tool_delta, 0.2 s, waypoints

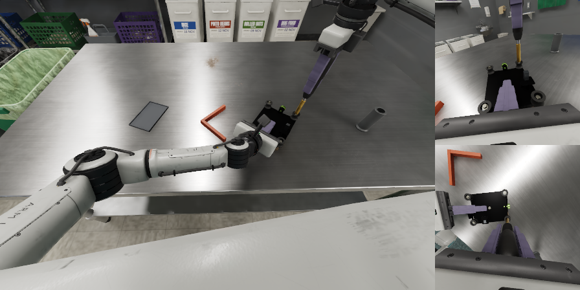R 297 315 438, 0 100 1, 75 -1 66, 34. L 195 447 392, 57 40 72, 78 0 -62, 0. Camera 491, 0 83 56, 100 0 0

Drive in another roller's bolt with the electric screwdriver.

R500500505501500500490 L499500501500499500500
